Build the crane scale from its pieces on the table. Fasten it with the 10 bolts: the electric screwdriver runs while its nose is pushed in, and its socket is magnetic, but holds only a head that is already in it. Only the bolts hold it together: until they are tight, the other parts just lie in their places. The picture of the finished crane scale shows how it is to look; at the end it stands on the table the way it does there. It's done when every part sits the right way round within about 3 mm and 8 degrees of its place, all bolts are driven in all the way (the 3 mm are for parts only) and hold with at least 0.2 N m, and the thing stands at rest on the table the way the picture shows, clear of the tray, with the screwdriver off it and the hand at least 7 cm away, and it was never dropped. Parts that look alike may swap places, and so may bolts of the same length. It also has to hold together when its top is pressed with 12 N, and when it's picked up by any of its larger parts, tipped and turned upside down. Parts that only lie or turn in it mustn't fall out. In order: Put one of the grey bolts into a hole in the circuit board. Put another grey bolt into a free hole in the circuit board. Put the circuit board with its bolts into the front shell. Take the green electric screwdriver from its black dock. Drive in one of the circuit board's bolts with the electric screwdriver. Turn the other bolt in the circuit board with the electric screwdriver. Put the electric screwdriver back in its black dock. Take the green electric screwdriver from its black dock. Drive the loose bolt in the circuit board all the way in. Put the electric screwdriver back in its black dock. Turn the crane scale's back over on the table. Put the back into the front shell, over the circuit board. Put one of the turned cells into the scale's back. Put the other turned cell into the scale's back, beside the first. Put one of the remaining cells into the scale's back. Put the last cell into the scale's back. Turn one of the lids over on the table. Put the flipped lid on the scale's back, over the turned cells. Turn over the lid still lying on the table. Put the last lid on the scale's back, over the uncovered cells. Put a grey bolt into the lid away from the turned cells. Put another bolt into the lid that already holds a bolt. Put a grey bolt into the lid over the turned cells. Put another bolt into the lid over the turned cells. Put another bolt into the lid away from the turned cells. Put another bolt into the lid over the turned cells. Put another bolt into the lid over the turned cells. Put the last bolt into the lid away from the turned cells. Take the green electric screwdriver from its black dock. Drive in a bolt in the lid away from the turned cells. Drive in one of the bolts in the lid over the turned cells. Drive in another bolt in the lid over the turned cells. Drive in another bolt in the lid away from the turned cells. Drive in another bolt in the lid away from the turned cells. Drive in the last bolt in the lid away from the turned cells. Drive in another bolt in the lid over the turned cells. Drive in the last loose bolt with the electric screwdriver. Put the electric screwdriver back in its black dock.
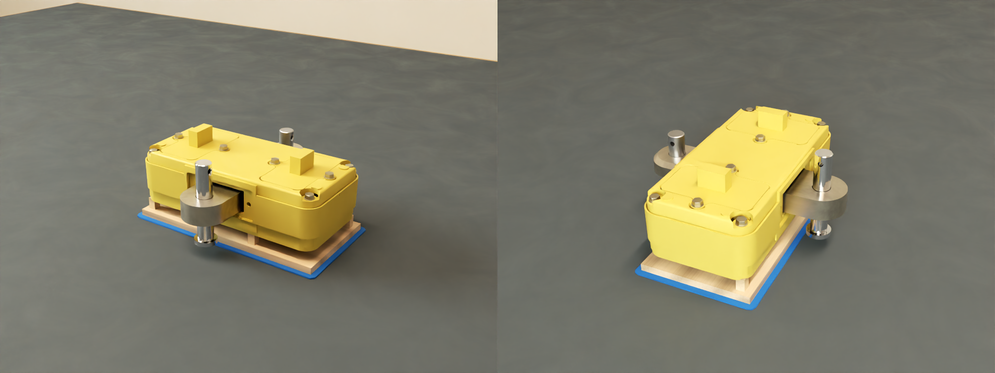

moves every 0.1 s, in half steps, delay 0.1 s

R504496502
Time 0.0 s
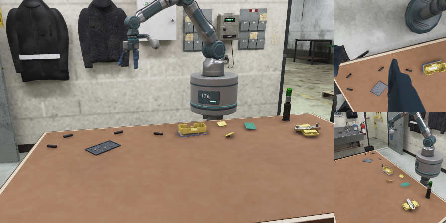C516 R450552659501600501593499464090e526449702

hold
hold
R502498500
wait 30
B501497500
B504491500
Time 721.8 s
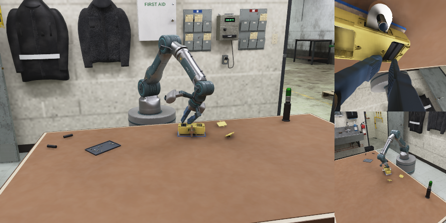C516 R518621612462581544408464487019e502517652

hold
R500500504
R498496504
R500486504
R500472502
R502464502
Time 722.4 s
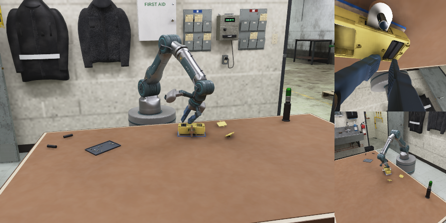C516 R519620612462581544408464487022e501517652

R502468504
R502480506
R502490504
hold
hold
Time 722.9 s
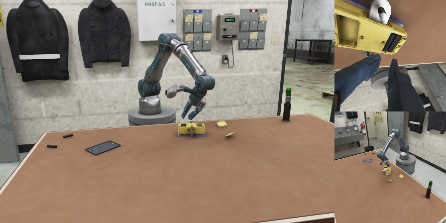C516 R519615612462581544408464487022e501515654

R498498502
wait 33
R498496502500502500500
R486498501496508502500
R470498500494518504500
R446498499488534507500
R424498496481548511500
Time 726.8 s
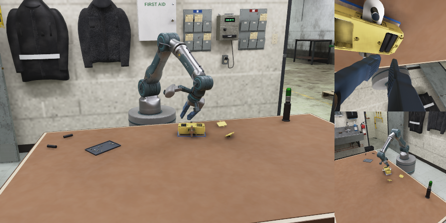C516 R517615612462581544408462491022e499514654

R408500495479558513500
R404504495477562515500
R402508491477564517500
R400504491477564519500
R398500493479566517500
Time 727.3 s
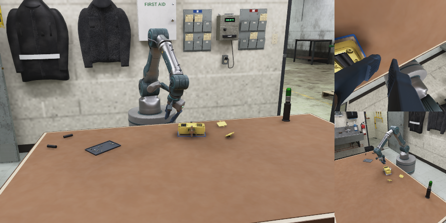C516 R494616610477586545423455546022e484508657

R396498495481566517500
R396502491483566517500
R398506489483566517500
R398506491485568517500
R400502493485568517500
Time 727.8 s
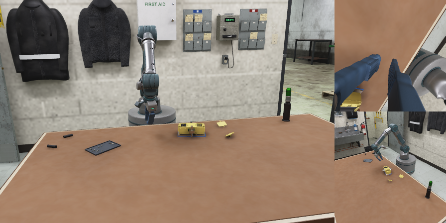C516 R467617608489591540473459587022e469504660

R398504491485568517500
R395506487487568517500
R395508487489568517500
R396506489489570517500
R396502489487570515500
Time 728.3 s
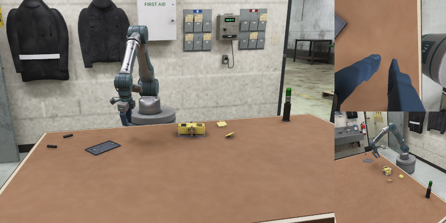C516 R440619604499594533536470588022e455504660

R396502489487570515500
R398504489489570515500
R400504489489570513500
R400504489491570514500
R396504489491570514500
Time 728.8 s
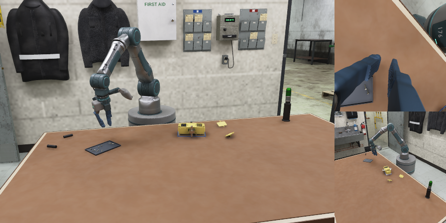C516 R414621601504597522586485549022e443506660

R396502489491570514500
R396498489491572512500
R397502487491572512500
R393506487491572512500
R394508491489572511500
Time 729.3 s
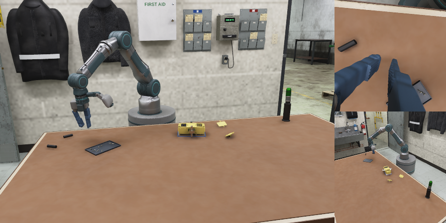C516 R387622598506599512599496486022e429512659

R400508495490570509500
R408506493492566510500
R418502490493560510500
R440500491494544508500
R464498494496528506500
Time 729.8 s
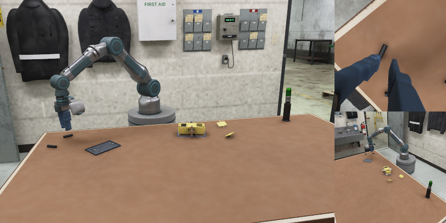C516 R363624595503600504575500434022e417519658

R484496497498514504500
hold
hold
hold
hold
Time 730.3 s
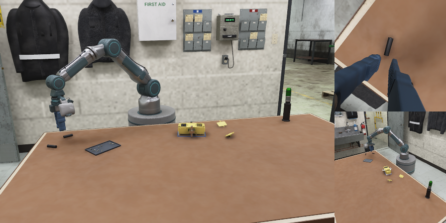C516 R356625594501600501562501421022e415521658

hold
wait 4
R502498500
R502506502494498496500
R504516502488498491500
R504528506485498489500
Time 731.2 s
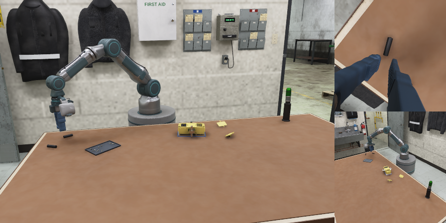C516 R356626594502600499563497422022e414521658

R504536506483498487500
R504536504487498489500
R502530502
R504520500
R504512500
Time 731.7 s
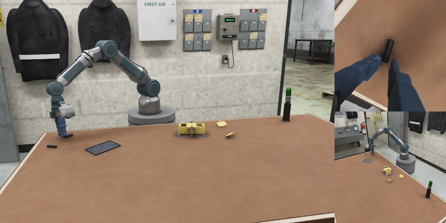C516 R356635595511599489563485424022e410523660

R502504502
hold
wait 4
R502500502
R502502502
R500504502
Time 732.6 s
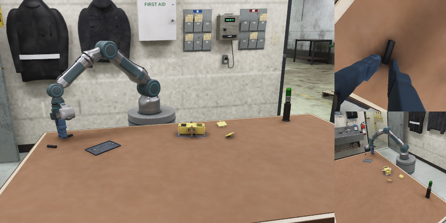C516 R356636595510599489563485424022e409524659

R500502502
R500504502
R502504502
R502498500
hold
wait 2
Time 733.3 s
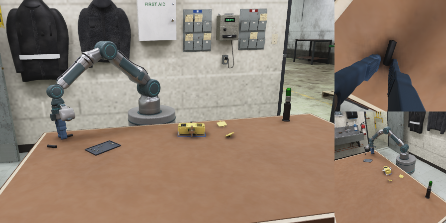C516 R356637595510599489563485424022e409525659

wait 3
R502498502498500498494
R502498502494500496500
R500498504490500493491
R500500504489500489500
R498498504487500489493
R500498504488500491500
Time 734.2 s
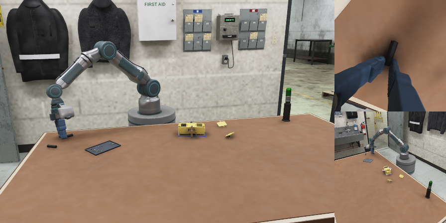C516 R356637595514598484562478425013e407525661

R500498504492500494500
hold
R502498500
hold
hold
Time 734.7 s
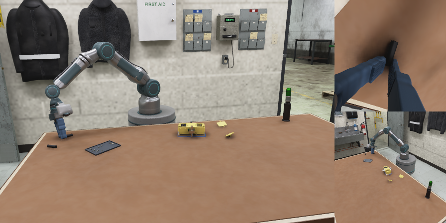C516 R355637595521595477561469427011e405525662

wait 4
R502494502
R502486502
R502472502
R502462500
R502464498
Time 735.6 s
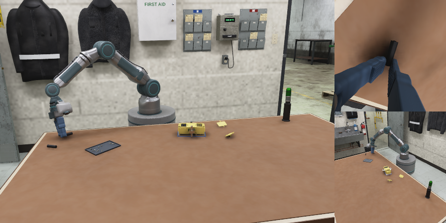C516 R355635595520595477561469427011e405524663

R502476498
R502488500
hold
hold
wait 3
R502496500
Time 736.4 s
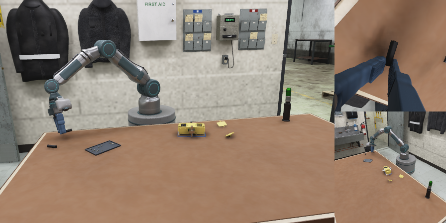C516 R355630595520595477561469427011e407523664

R504484500
R504470502
R504444502
R506424502
R516416503500494500500
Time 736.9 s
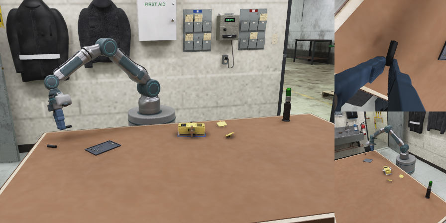C516 R355622595520595477561469427011e408520665

R530422504500484500500
R554442505500468500500
R576464504500454500500
R594484507500442502500
R604492509500436502500
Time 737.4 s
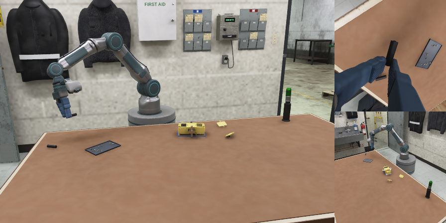C516 R368608596525595482578469445011e417513668

R606496511500434500500
R606498511500434500500
R606498509500434500500
R608498509500434498500
R608498511500434496500
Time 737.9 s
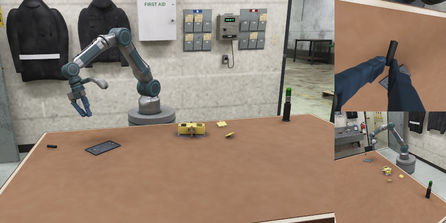C516 R395607599529596497596471500011e429506669

R607498513500436496500
R609498514500436496500
R607498513500434496500
R606496511500436496500
R601494513500436494500
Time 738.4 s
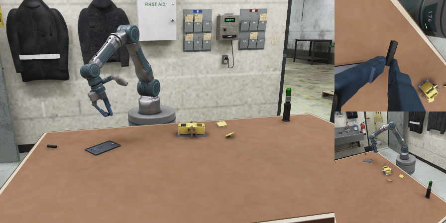C516 R422608602528595515578468554011e441502668

R603494513502436492500
R603496513502436492500
R606496509502438492500
R604496507502438492500
R604496505502436492500
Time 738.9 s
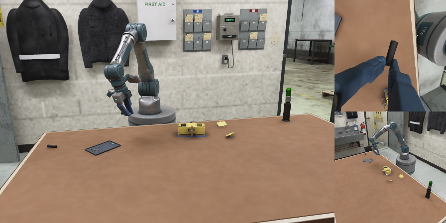C516 R449607605520593531534464587011e453501667

R604496505503436490500
R602498509505438490500
R599500513507440490500
R600498511507440490500
R602496507507440490500
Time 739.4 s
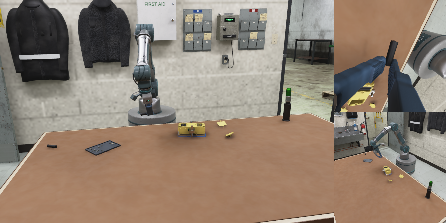C516 R476607607506590542478460589011e466502663

R602496507507440488500
R600498509509440488500
R596496511511440489500
R596498511510440491500
R596498509510440491500
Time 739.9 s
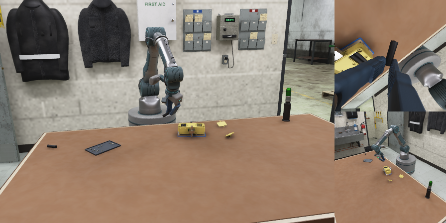C516 R502606608488587548432458559011e481506658

R598500509512442491500
R598500511514442491500
R598502511514444491500
R594504509512448491500
R584512506510454493500
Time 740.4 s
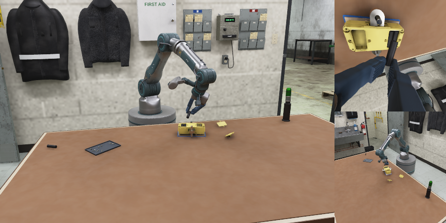C516 R528607610469583547409460510011e500515654

R560526505508466494500
R536536506506478496500
R516534507
R504522506
R500510504
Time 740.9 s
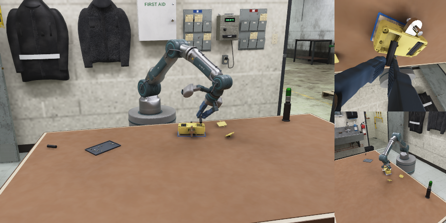C516 R540615611461581544408463487011e512524652

hold
hold
hold
hold
hold
R498498502
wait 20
R500500504
R500504506
R500510506500500498500
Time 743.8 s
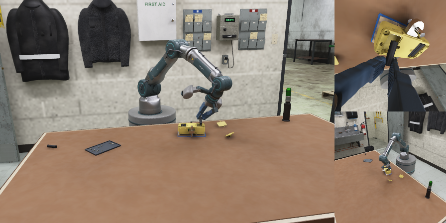C516 R540616611461581544408463487011e512524651

R500514506
R500514504
R500510504
R500504504
hold
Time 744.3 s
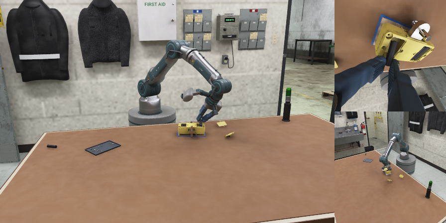C516 R540620612462581544408464487011e512525651

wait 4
R500500502
R500502500
R500504500
R500504500
R498504502
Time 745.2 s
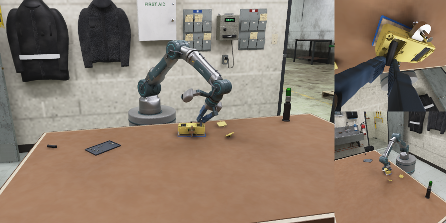C516 R540620612462581544408463487011e513525651

R498504502
R500504502
R500502502
R500500502
hold
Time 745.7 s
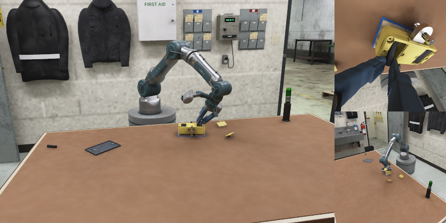C516 R540622612462581544408463487011e513526650

hold
R500498502
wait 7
R498496500
hold
R498496498
R498498498
R498498496
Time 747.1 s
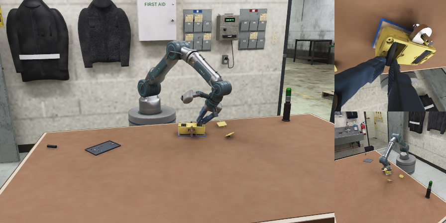C516 R540622611462581544408464487011e513526650

R498498502
hold
hold
R500496502
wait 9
R498498502498500500515
R498498502498500500511
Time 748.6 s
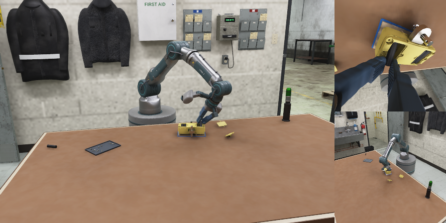C516 R540622611462581544408464487011e513526650

hold
hold
hold
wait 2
R502498504
R502492506
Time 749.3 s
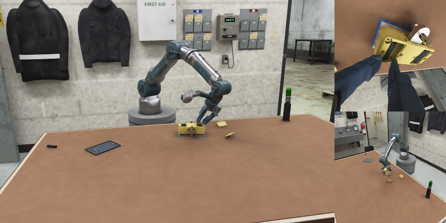C516 R540621611462582543408464488020e513526650

R502478506
R500466506
R502462506
R504470506
R502484504
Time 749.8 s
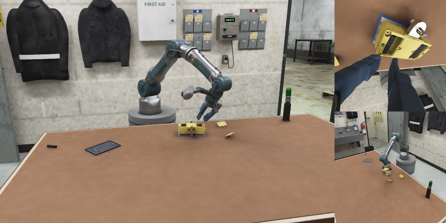C516 R540616611462582543408464488022e512523652

hold
hold
hold
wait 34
B502497500
B507490500
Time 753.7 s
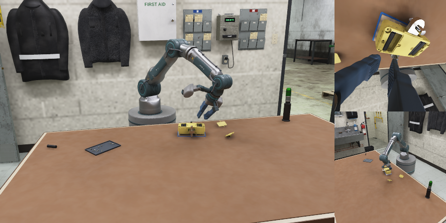C516 R541614612462582543408463488022e512523652

R498496502 B515479500
B523468500
B530458500
B535452501
B537449501
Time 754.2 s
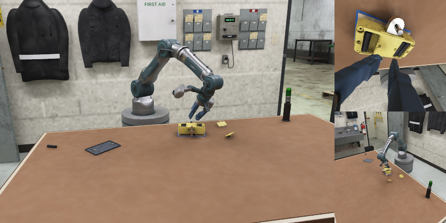C516 R529614608462582543408463487022e497523648

B537449500
B535451500
B531456500
B526464500
B519474500
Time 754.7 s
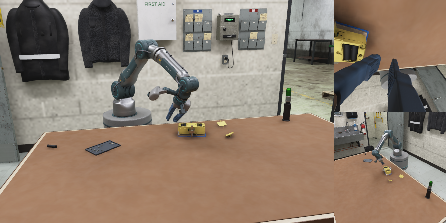C516 R495614600462582543408464487022e467523641

B511486500
hold
hold
hold
hold
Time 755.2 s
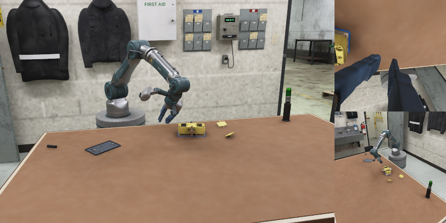C516 R488614598462582543408463487022e458523638

hold
hold
hold
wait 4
R496498502
R484498499498506500500
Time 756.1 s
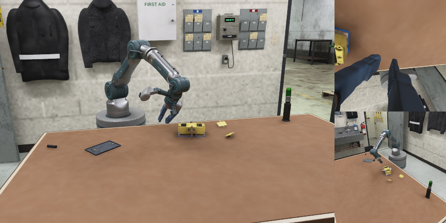C516 R487614597462582543408463487022e458523638

R466500496494512500500
R444500491490522499500
R429500486486530499500
R413504484484536501500
R405506483484538501500
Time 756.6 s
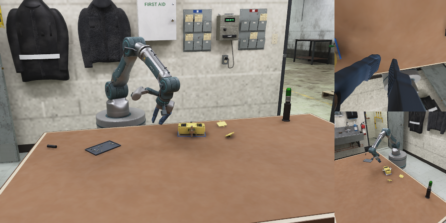C516 R477615595468584543407463503022e450518639

R403504481484540501500
R403502479484540501500
R399504479484538501500
R397504479484538501500
R395504479484540503500
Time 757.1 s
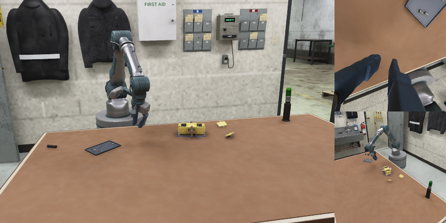C516 R452617590483590540415466541022e433510640

R397502477484540505500
R401504479484540505500
R405506483484540505500
R403508485486540503500
R401506483486540503500
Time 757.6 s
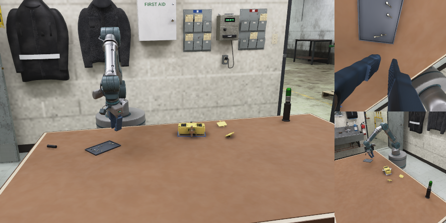C516 R425619584494595531438472573022e419505643

R399504483486540505500
R401502483486540505500
R399500483486540505500
R397500483486540505500
R399500481486542507500
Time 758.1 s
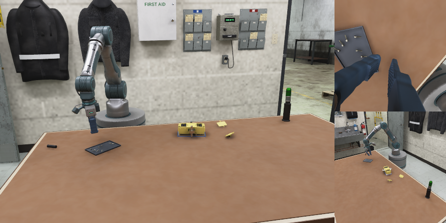C516 R399621579501598520470482594022e406504645

R399504479486542507500
R399506477486542505500
R399508477486540505500
R407506477488538505500
R421504478490532505500
